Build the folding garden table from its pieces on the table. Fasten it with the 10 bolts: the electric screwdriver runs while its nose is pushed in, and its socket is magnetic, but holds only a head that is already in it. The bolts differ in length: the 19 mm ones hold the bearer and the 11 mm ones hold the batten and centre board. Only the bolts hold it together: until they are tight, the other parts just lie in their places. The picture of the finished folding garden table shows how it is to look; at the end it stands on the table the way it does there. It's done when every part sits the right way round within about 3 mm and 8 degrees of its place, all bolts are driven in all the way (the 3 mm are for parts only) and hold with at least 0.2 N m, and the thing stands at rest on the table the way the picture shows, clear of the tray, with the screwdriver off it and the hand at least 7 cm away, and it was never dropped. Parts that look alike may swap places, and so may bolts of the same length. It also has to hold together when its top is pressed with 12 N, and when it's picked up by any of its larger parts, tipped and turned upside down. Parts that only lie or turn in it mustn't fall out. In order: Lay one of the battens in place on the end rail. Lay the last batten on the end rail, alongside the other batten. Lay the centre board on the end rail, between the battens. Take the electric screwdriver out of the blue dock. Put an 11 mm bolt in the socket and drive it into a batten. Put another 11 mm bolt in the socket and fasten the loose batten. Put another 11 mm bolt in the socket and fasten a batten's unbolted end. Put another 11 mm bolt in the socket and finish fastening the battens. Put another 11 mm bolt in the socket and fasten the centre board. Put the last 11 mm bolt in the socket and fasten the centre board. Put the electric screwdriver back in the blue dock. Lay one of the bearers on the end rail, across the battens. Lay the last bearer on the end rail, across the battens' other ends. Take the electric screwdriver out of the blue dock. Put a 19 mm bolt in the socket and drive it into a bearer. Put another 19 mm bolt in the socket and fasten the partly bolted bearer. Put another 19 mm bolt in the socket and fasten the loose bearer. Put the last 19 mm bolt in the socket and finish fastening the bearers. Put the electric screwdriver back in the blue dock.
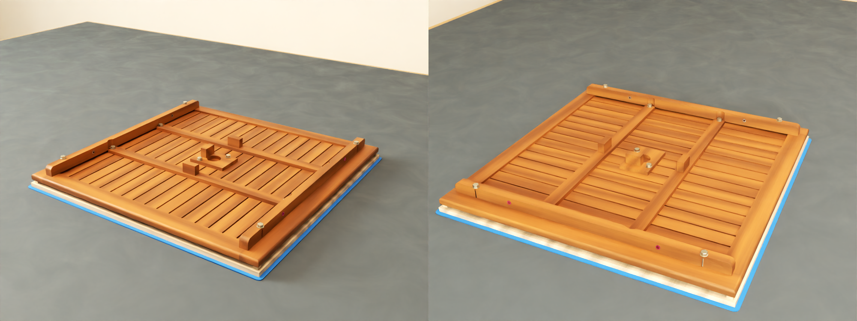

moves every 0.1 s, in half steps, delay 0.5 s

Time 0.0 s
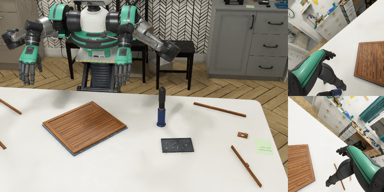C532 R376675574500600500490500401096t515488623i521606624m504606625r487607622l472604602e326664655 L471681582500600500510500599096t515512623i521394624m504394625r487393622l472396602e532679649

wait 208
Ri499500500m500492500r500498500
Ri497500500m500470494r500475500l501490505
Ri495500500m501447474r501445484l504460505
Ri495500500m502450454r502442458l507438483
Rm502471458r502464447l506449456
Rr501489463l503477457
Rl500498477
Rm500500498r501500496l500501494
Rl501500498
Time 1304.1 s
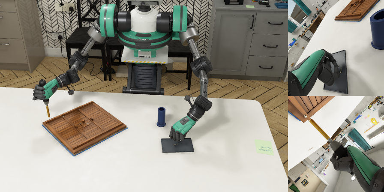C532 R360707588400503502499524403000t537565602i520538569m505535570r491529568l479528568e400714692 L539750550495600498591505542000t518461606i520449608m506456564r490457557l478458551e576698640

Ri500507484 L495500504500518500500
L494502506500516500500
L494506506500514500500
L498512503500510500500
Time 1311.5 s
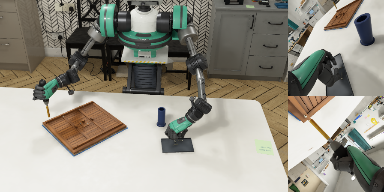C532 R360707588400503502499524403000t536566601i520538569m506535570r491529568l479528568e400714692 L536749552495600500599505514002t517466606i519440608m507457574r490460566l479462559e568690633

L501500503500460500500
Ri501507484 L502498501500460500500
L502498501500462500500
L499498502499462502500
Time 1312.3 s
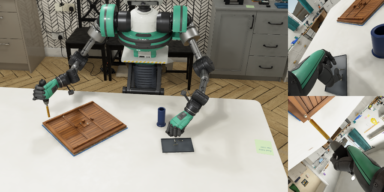C532 R360707588400503502499524403000t536566601i520538569m506535570r491529568l479528568e400714692 L536745552496600498588504548005t517467606i518439608m507457574r490460566l479462559e580700643

L499500502500462500500
Ri500507485 L502500501500462500500
Rt498507496 L499500502500460500500
L499500502501460498500
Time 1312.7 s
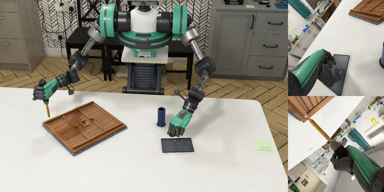C532 R360707588400503502499524403000t536566601i520538569m506535570r491529568l479528568e400714692 L536745552496600497569505572005t517467606i518439608m507457574r490460566l479462559e583704648

L499500502501460498500
L500498500500462500500
L501498498500462500500
L502500501501462498500
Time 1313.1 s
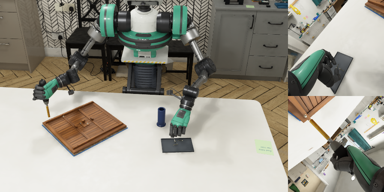C532 R360707588400503502499524403000t536566601i520538569m506535570r491529568l479528568e400714692 L536744552497600496548505588005t517467606i518439608m507457574r490460566l479462559e584706651

Ri501507484 L501500503499460497500
L501502503498460499500
L499500502500462500500
Rr499512479 L502500501500462500500
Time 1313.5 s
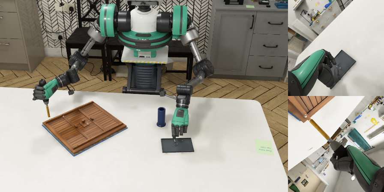C532 R360707588400503502499524403000t537565602i520538569m506535570r491529568l479528568e400714692 L536744552498600496522505598005t517467606i518439608m507457574r490460566l479462559e581709653

Rt497507496 L500498500501462498500e474500488
L499500502499462497500
L499498502499462497500
L499500502500460500500
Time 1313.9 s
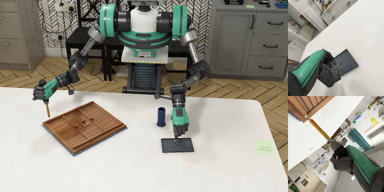C532 R360707588400503502499524403000t537565602i520538569m506535570r491529568l479528568e400714692 L536745553500600495494505600005t517467606i518439608m507457574r490460566l479462559e577711653

L502498501500460500500
L502500501500462500500
L501500503501462498500
L499500502501462498500
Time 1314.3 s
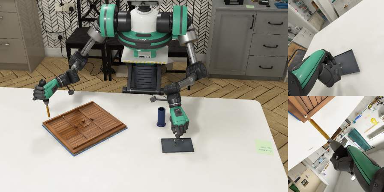C532 R360707589400503502499524403000t537565602i520538569m506535570r491529568l479528568e400714692 L536745553501600496471504596005t517467606i518439608m507457574r490460566l479462559e571712651

L499500502499462497500
L500500500498462499500
L500500500500460500500
L501500503500462500500
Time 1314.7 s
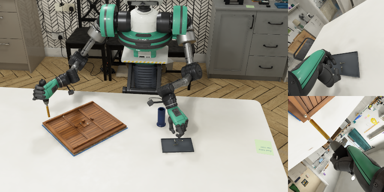C532 R360707588400503502499524403000t537565602i520538569m506535570r491529568l479528568e400714692 L536745553502600496444505582005t517467606i518439608m507457574r490460566l479462559e564711649

Rr498512480 L499498502500466500500
L501498503500476500500
L502498501500484500500
hold
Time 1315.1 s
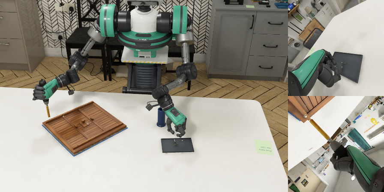C532 R360707588400503502499524403000t537565602i520538569m506535570r491529568l479528568e400714692 L536745553504600497426505567005t517467606i518439608m507457574r490460566l479462559e557709646

hold
L502500501501500498500
hold
hold
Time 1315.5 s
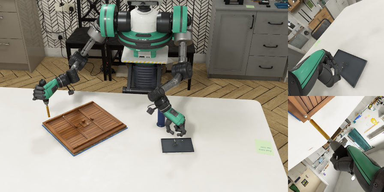C532 R360707588400503502499524403000t537565602i520538569m506535570r491529568l479528568e400714692 L536745553504600498411505545005t517467606i518439608m507457574r490460566l479462559e550706642

Ri502507485
hold
hold
hold
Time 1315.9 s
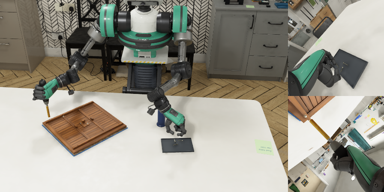C532 R360707588400503502499524403000t537565602i520538569m506535570r491529568l479528568e400714692 L536745553504600498409505542005t517467606i518439608m507457574r490460566l479462559e549705642

Rl499513477
hold
Ri501507484
hold
Rl498512477
hold
hold
hold
Ri500507485
hold
Rm499508483
hold
hold
hold
hold
Ri501507484
hold
Rm500508483
Rt498507496
hold
hold
hold
hold
hold
hold
Rr499512479
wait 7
Rt497507496 Li500501500
L500502500500498500500t500498499i500502499l500499500
Ri502507485 L500506500500496500500t501496498i501504498m500500497r500500498l500499498
Rm500508483 L500512500499492502500t500499500i500501500m500500501r500500501l500500501
L500520500499486502500i500499501m500500501r500500501
L498526499500484500500
L498528499500484500500
Ri501507484 L500524500500486500500
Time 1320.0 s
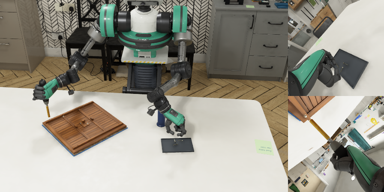C532 R360707589400503502499524403000t537565602i520538569m505535570r491529568l479528568e400714692 L536746553505600498409505541003t517467606i518440607m507457574r490460566l478461559e549705642

Rr498512480 L500520500
L500514500498496499500
L500512500
L502510501
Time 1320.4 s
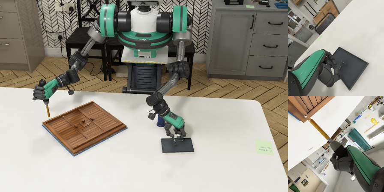C532 R360707589400503502499524403000t537565602i520538569m505535570r491529568l479528568e400714692 L536749553505600499406505534002t517466606i518440608m507457574r490460566l478461560e546703641

L500506500e505494496
Rt497507495 L501506503
Ri500507485 L502504501
Lt500501501
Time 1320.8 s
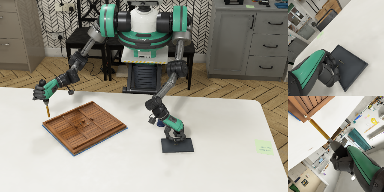C532 R360707588400503502499524403000t537565602i520538569m505535570r491529568l479528568e400714692 L536754553505600499404505528003t517466606i518440608m507457574r490460566l478461560e543701639

hold
hold
Rl498513478 Li499500500
Rt498507497 Lt500502502
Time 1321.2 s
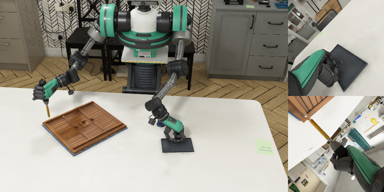C532 R360707589400503502499524403000t537565602i520538569m505535570r491529568l479528568e400714692 L536755553505600498404506528002t517466606i518440608m507457574r490460566l478461560e544700639

hold
Lt501502502
Ri501507484
Lt500496501i500505500
hold
L502496501e507498497
Li500505500
L502502501t500499500i501505500
Lt500498500
Lt500499500i500501500
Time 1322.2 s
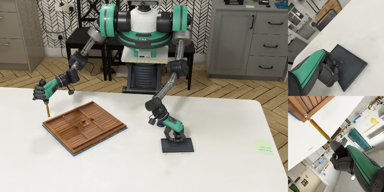C532 R360707589400503502499524403000t537565603i520538569m505535570r491529568l479528568e400714692 L536755553505600498404506528002t517465606i518441608m507457574r490460566l478461560e544700639

Rt497508495 Lt500499499i500502499r500500499l501500499
Lt501498498i501504498m500500497r500500497l501500497
hold
Lt501496498m500500497r500500497l501500497
